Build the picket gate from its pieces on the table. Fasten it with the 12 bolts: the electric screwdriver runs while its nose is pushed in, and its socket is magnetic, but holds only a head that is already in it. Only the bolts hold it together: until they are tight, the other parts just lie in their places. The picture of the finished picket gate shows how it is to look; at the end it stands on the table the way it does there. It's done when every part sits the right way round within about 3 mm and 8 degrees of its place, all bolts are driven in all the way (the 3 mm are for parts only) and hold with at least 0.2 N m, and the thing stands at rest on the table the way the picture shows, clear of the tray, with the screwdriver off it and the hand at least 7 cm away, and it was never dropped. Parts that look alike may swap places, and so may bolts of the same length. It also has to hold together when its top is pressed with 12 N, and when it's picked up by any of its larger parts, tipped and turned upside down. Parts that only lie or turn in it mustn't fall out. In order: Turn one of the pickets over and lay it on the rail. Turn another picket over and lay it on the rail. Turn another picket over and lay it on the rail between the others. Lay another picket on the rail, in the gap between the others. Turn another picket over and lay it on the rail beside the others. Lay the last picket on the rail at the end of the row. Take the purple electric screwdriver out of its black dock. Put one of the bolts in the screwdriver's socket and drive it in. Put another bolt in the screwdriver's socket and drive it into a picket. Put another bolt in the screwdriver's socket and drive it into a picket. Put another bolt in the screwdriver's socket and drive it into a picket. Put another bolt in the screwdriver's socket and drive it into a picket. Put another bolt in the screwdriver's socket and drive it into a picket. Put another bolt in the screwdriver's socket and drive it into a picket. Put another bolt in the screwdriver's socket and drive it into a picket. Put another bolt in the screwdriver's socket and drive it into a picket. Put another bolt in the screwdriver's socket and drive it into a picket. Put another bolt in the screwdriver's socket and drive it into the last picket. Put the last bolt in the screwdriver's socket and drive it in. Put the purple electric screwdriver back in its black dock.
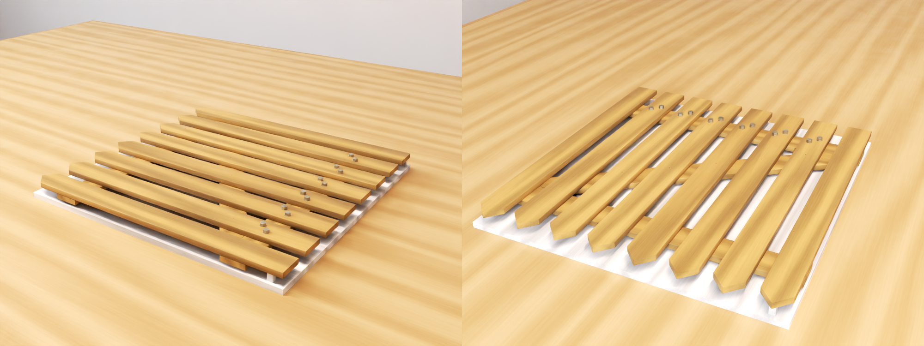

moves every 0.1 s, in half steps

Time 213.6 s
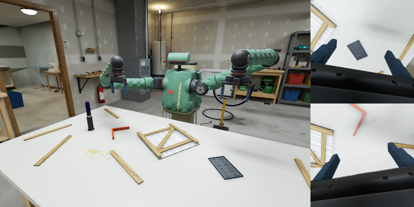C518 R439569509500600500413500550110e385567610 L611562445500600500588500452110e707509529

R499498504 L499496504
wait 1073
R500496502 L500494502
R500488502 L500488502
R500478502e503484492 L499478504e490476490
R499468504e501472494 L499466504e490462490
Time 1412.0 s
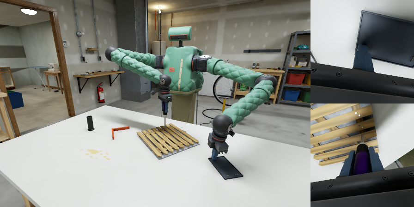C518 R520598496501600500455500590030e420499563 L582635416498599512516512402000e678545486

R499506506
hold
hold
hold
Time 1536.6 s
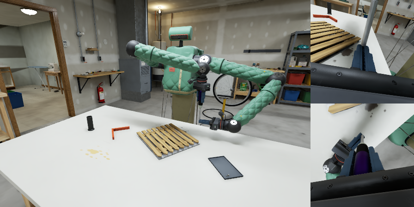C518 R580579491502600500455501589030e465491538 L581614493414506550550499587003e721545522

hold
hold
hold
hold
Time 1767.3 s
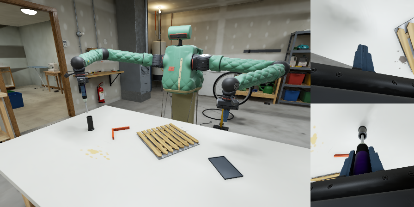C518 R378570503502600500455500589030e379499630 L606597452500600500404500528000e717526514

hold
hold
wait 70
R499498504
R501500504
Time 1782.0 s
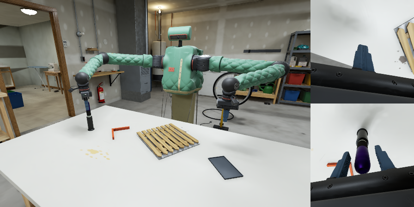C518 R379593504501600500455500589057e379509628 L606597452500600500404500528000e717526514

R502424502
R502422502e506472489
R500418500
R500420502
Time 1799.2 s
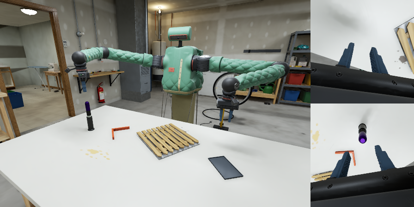C518 R380562504501600500455500589057e380496631 L606597452499600500404500528045e717527514

hold
hold
hold
hold
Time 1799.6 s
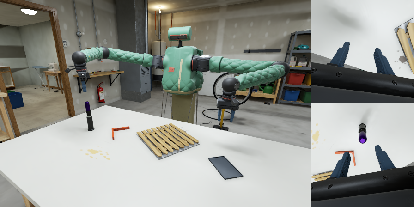C518 R380562504501600500455500589057e380496631 L606597452499600500404500528056e717527514

hold
hold
hold
hold
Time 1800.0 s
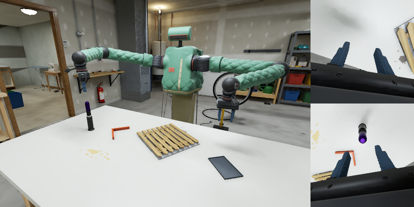C518 R380562504501600500455500589057e380496631 L606597452499600500404500528056e717527514

done
